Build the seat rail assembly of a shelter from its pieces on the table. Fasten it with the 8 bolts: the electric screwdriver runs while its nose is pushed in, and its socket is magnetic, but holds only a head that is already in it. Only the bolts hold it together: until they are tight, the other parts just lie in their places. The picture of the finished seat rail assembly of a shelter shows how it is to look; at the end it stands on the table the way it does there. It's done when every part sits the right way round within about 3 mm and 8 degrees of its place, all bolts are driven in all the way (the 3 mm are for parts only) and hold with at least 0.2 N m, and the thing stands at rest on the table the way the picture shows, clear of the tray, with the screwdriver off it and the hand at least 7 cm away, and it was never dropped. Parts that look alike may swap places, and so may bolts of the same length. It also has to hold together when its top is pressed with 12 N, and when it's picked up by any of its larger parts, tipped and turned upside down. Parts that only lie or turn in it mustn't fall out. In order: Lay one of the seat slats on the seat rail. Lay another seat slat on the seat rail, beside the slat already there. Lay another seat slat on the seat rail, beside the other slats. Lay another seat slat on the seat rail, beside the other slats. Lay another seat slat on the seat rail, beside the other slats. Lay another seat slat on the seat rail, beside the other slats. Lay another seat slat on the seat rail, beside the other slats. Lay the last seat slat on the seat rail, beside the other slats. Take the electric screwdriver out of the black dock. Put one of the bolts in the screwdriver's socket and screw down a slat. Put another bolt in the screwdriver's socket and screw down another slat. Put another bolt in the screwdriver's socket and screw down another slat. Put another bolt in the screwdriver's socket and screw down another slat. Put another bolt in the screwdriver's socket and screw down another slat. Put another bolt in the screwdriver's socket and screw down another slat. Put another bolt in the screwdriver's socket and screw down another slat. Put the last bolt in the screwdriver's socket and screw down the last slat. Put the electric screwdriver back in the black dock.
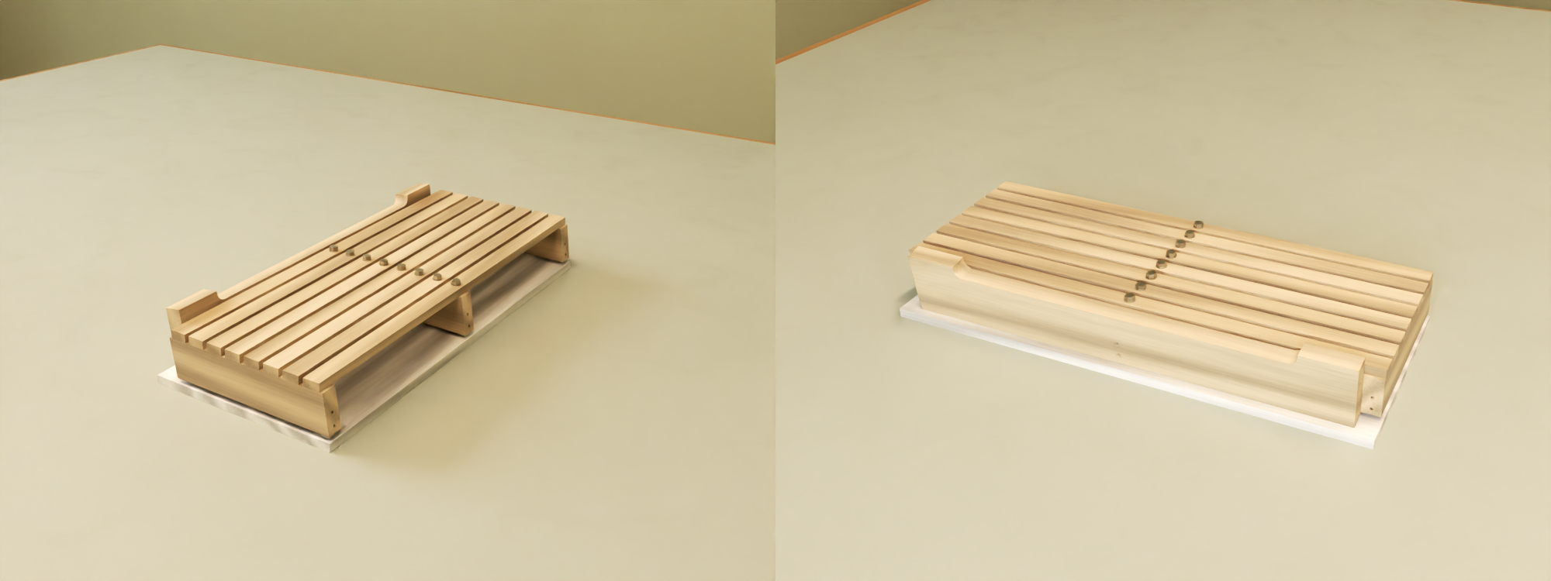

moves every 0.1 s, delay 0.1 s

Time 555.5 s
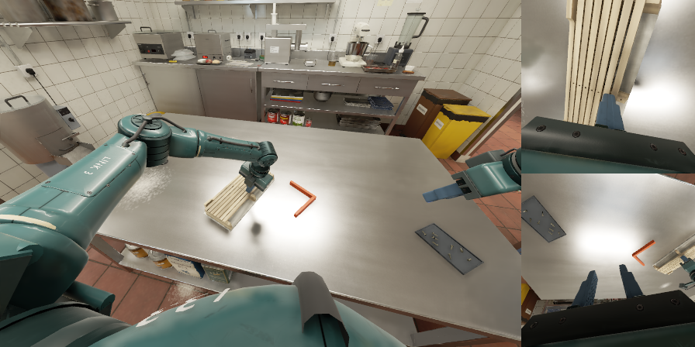C542 R596574312492591541402500481040e633537222 L487629366472594518578534448000e442547325 E514542

hold
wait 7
L500502500
L500503500
L500503500
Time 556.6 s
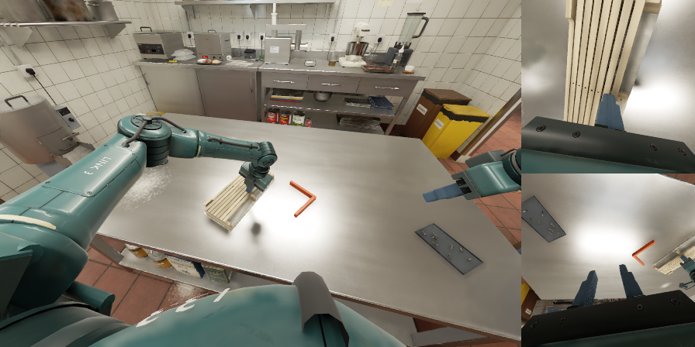C542 R596574312492591541402500481040e633537222 L487629366472594518579533448000e442547325 E514542

L500502500
L500502499
L500502500
L499502500
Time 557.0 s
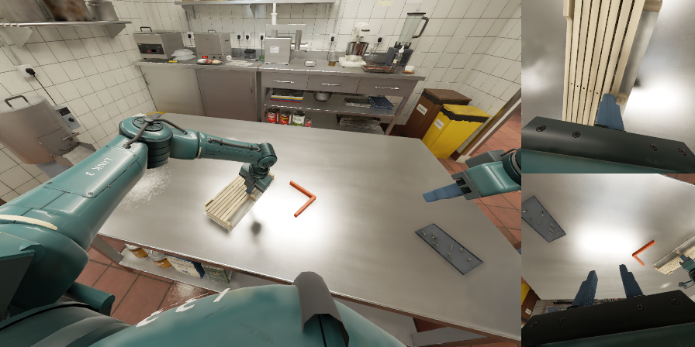C542 R596574312492591541402500481040e633537222 L487631366472594518578533448000e442547325 E514542

L500500500
hold
hold
hold
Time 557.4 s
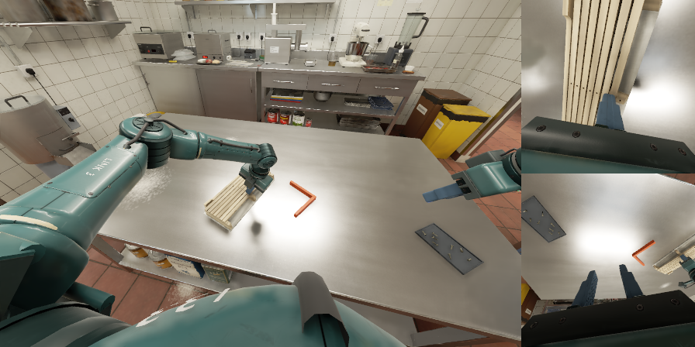C542 R596574312492591541402500481040e633537222 L487631366472594518578533448000e442548324 E514542

hold
hold
hold
L500501500
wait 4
L500500501
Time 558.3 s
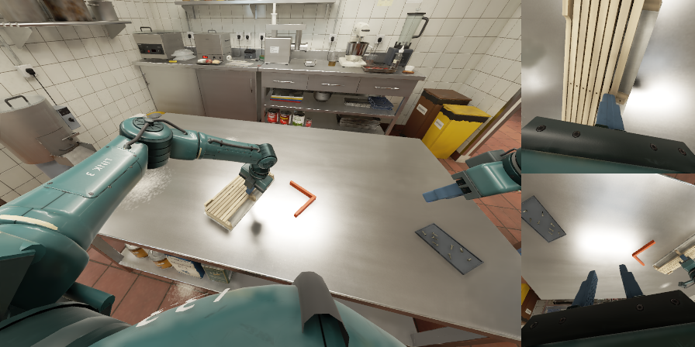C542 R596574312492591541402500481040e633537222 L487631366472594518578533448000e442548325 E514542

hold
hold
hold
L500499499
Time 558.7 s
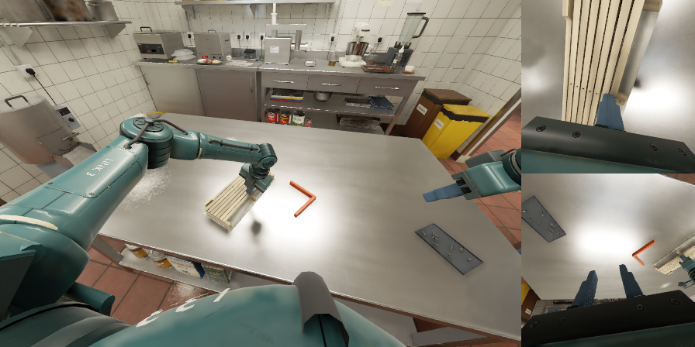C542 R596574312492591541402500481040e633537222 L487631366472594518578533448000e442548325 E514542

L500495499
L500490499
L500491500
L500496500
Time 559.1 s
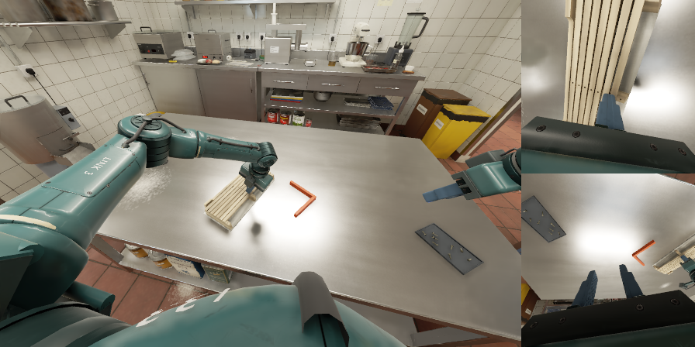C542 R596574312492591541402500481040e633537222 L487629366472594518578534448000e441547325 E514542

hold
hold
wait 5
L500499500500500500540
L498495498500500498540
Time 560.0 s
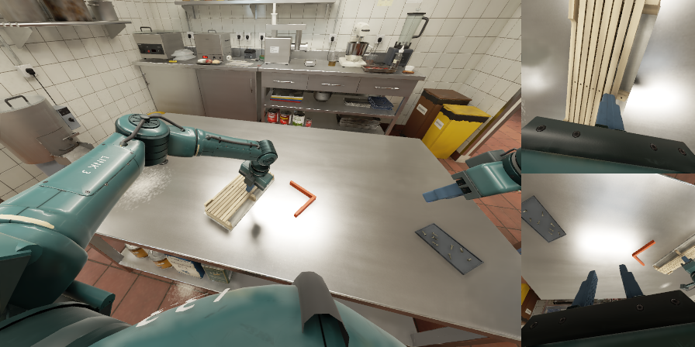C542 R596574312492591541402500481040e633537222 L487628366472594518578533448000e441546325 E514542

L496489495499500496540
L492479491497500493540
L489470488496500491540
L485463486495500488500
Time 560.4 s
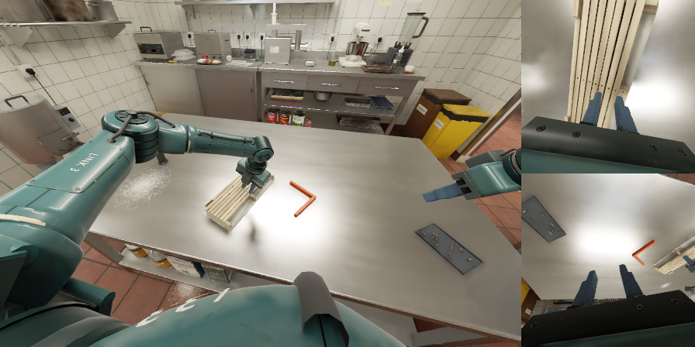C542 R596574312492591541402500481040e633537222 L486623364477596516580528447029e435543324 E514542

L484459484494501487500e454480487
L485460485494501487500
L488464487495500489500
L491474490496500492500
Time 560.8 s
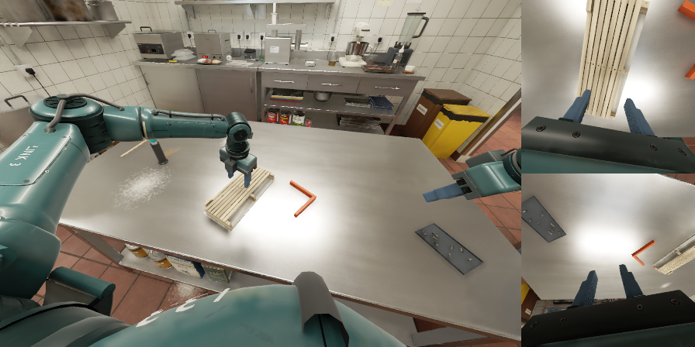C542 R596574312492591541402500481040e633537222 L479606358495599509583509445060e416535319 E514542

L493484494498500495500
L497492497
L499498499499500499500
hold
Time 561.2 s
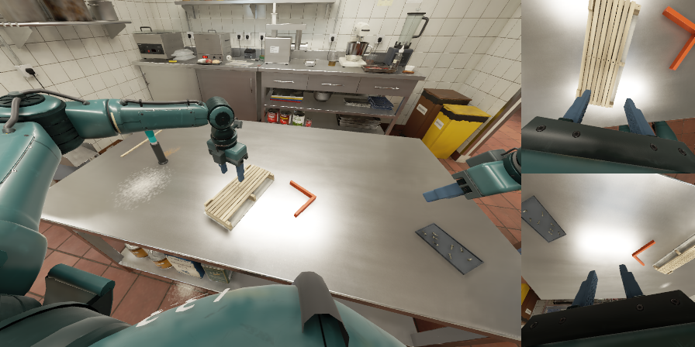C542 R596574312492591541402500481040e633537222 L476598355504600506584500445060e409534316 E514542

hold
L500500500
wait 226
B500502500
B500505499
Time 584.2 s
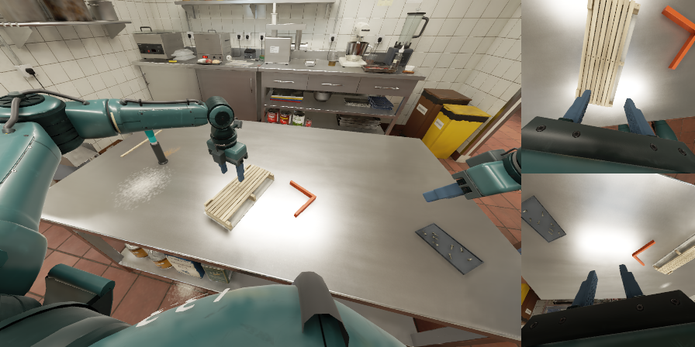C542 R596574312492591541402500481040e633537222 L476598355504600505583500445060e409534316 E514542

B499510497
B499515496
B499519495
B499522495
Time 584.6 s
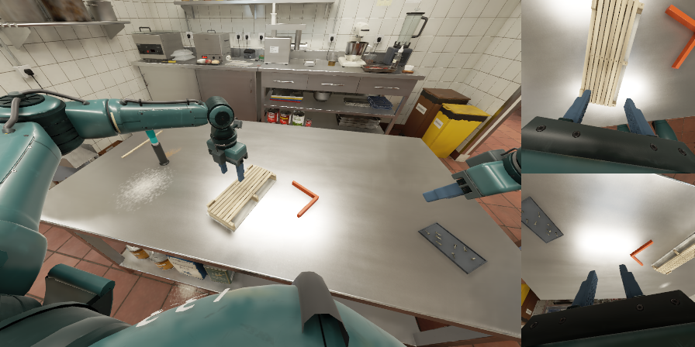C542 R596574312492591541402500481040e634537222 L476598355504600505584500445060e409534315 E514542

B498526494
B498529493
B498532492
B498534492
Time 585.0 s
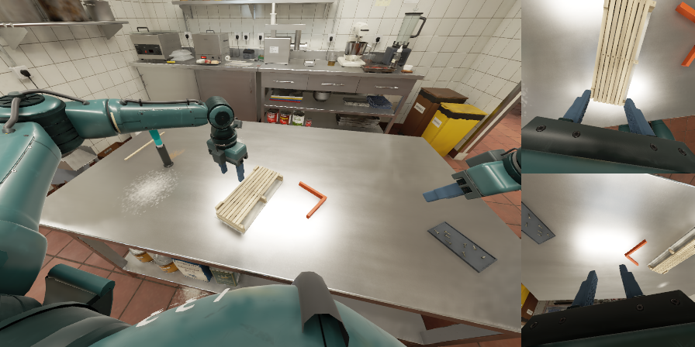C542 R596574312492591541402500481040e635537223 L476598355504600505583500445060e410534315 E514542

B497536491
B497538491
B498539490
B498539490
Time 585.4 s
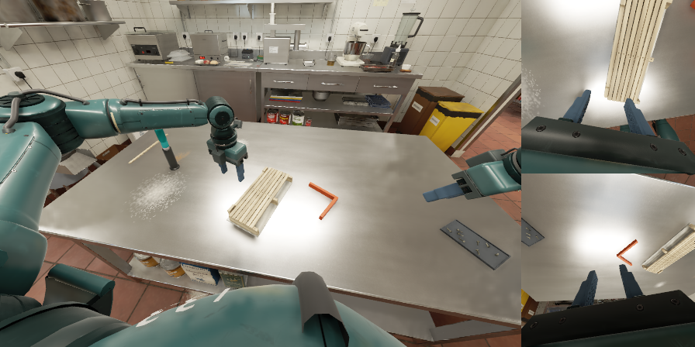C542 R596574312492591541402500481040e635537223 L476598355504600505583500445060e410534315 E514542

B498538490
B497538491
B497537491
B498536491
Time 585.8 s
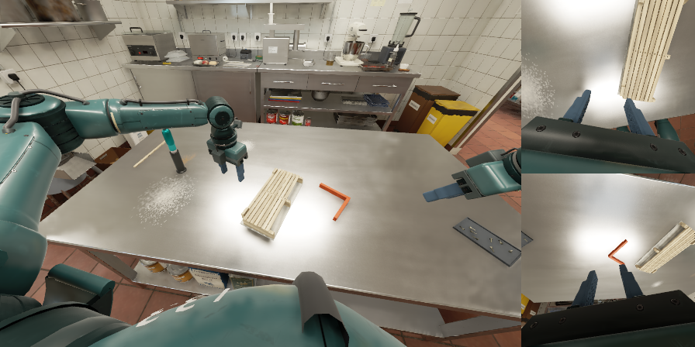C542 R596574312492591541402500481040e635537223 L476598355504600505583500445060e410534315 E514542

B498533492
B498531493
B498528493
B498525494
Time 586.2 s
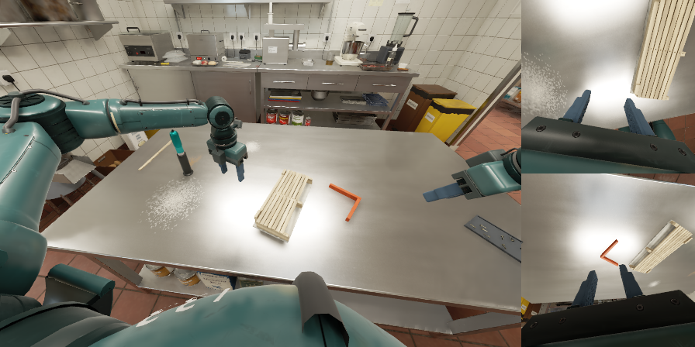C542 R596574312492591541402500481040e635537222 L476598355504600505583500445060e410534315 E514542

B499521495
B499517496
B499513496
B499509497
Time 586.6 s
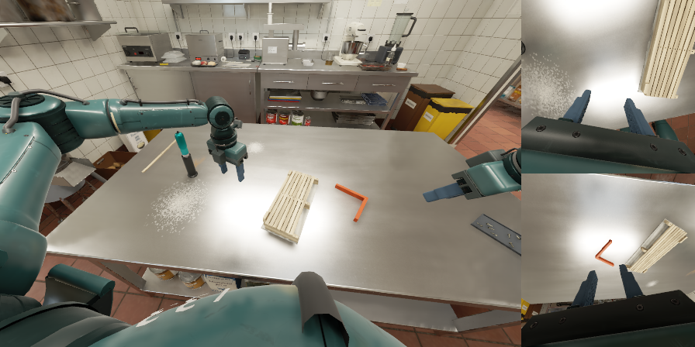C542 R596574312492591541402500481040e633537222 L476598355504600505583499445060e409534316 E514542

B500505499
B500503500
B499504499
B498508498
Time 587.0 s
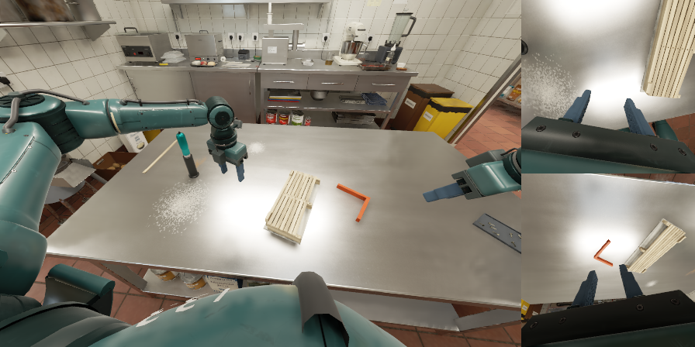C542 R596574312492591541402500481040e633537222 L476598355504600505583500445060e409534316 E514542

B498513497
B497518495
B496522494
B495526493
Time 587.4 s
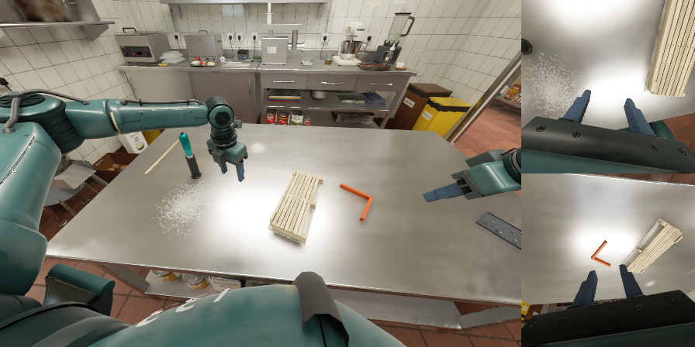C542 R596574312492591541402500481040e634537223 L476598355504600505584500445060e409534315 E514542

B495529493
B494531492
B494533492
B494536491
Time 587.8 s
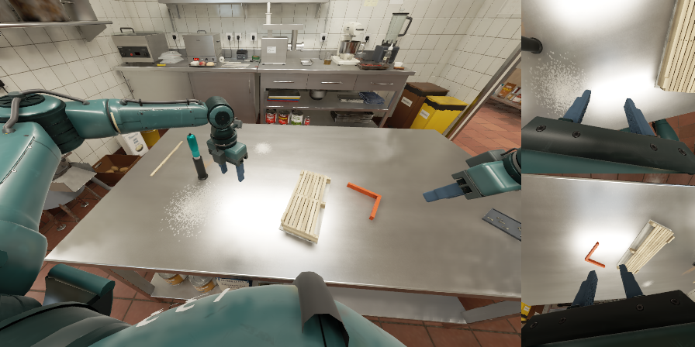C542 R596574312492591541402500481040e635537223 L476598355504600505583500445060e410534315 E514542

B493538490
B493538490
B493538490
B493539490
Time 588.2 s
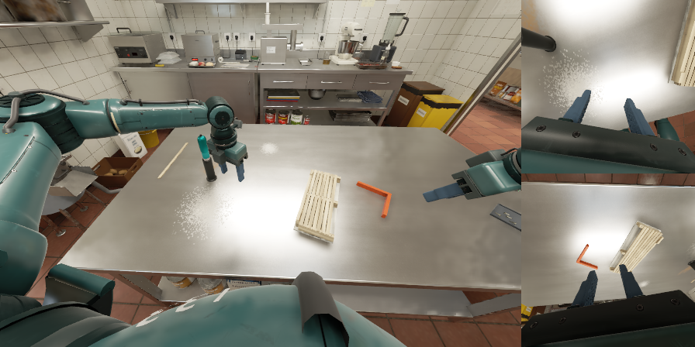C542 R596574312492591541402500481040e635537223 L476598355504600505583500445060e410534315 E514542

B493539490
B493538490
B494535491
B494533491
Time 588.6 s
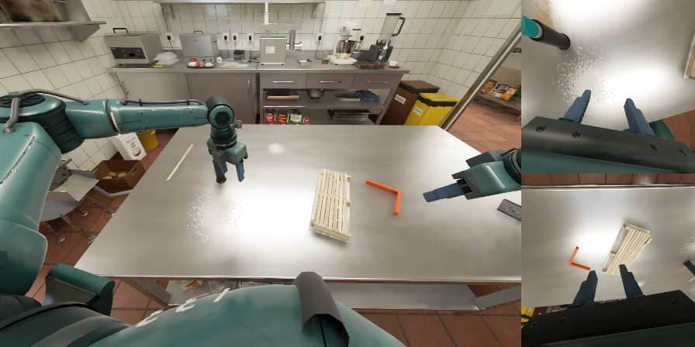C542 R596574312492591541402500481040e635537223 L476598355504600505583499445060e410534315 E514542

B494531492
B495529493
B495525494
B496521494
